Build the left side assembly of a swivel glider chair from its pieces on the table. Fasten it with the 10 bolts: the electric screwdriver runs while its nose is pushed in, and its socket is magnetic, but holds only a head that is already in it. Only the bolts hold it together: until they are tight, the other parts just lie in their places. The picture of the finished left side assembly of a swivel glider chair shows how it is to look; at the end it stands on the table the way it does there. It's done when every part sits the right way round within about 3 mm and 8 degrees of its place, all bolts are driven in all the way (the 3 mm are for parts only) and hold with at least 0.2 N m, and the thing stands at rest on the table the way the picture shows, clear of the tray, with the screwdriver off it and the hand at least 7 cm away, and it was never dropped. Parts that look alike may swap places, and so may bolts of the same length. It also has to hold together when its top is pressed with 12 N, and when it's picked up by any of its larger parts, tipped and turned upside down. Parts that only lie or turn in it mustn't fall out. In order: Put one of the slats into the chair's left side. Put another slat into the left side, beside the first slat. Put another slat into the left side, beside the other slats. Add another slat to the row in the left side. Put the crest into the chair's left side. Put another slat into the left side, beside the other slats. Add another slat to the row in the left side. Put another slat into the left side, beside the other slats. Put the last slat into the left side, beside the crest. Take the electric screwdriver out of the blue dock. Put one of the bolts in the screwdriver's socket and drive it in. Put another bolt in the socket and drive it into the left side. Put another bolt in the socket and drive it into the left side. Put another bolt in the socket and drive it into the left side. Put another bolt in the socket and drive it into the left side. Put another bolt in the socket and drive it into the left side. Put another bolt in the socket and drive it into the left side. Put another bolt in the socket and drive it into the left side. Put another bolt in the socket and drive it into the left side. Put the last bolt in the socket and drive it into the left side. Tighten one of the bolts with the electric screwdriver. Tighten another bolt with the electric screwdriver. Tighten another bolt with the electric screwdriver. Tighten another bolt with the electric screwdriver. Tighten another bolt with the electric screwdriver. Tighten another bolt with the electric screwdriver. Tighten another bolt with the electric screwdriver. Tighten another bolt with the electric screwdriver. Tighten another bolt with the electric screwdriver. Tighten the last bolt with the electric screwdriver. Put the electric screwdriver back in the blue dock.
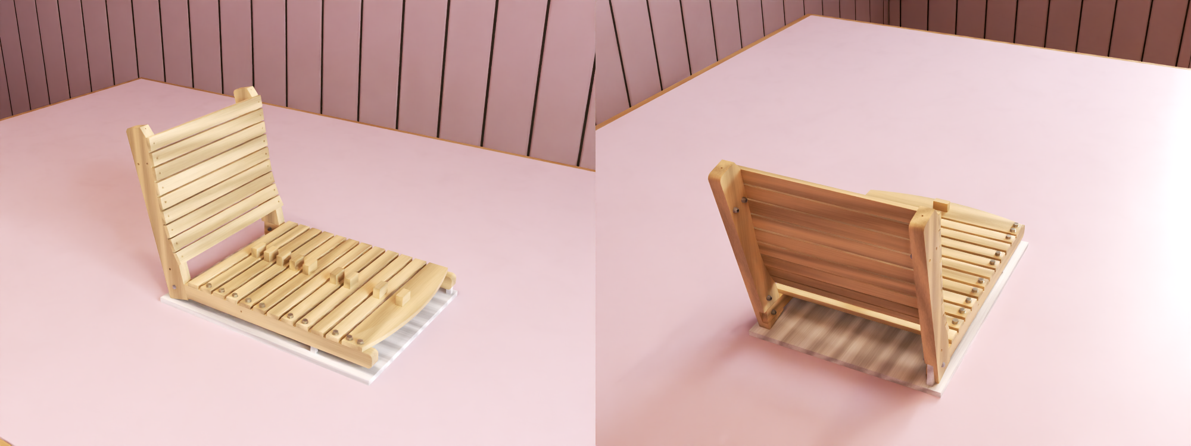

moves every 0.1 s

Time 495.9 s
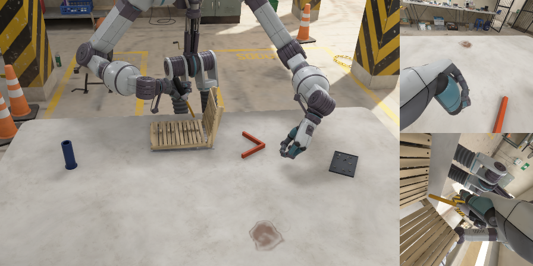C533 R500695642600505507492527596000t584618598i531560602m507550588e372679694 L583729565439578515505484599000t525450633i528434635m509446584e614677696

R498476491499500499500 L457499505503508514500
R502475476497500498500 L456500504503508514500
R506477462496500496500 L455499502503507514500
R508483456496501496500e517511469 L454501502504507514500
